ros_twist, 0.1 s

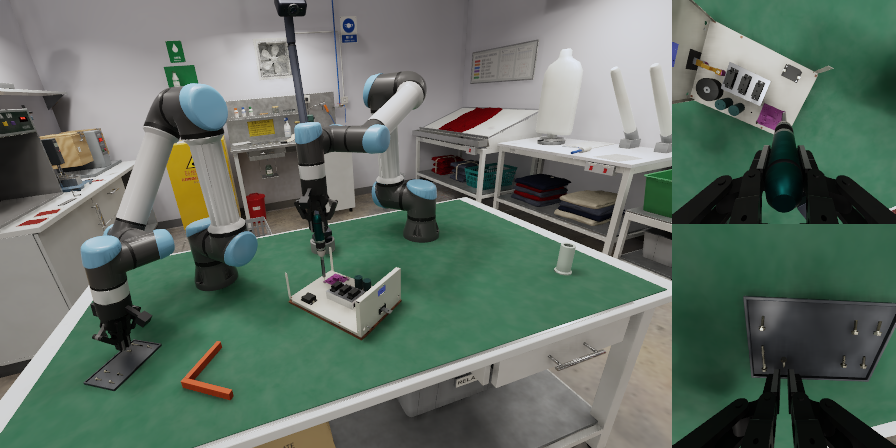R 353 -642 800, -10 -16 -98, 87 -50 0, 8. L 273 -66 988, 0 0 -100, -54 -84 0, 30. Camera 1167 -251 1360, -89 24 -38, 29 95 -8

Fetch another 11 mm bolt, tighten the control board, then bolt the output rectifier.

right_twist: {linear: {x: 0.000, y: 0.000, z: -0.010}, angular: {x: 0.00, y: 0.00, z: 0.00}}
right_gripper: {position: 0.009}
left_twist: {linear: {x: 0.000, y: 0.000, z: -0.006}, angular: {x: 0.00, y: 0.00, z: 0.00}}
left_gripper: {position: 0.020}
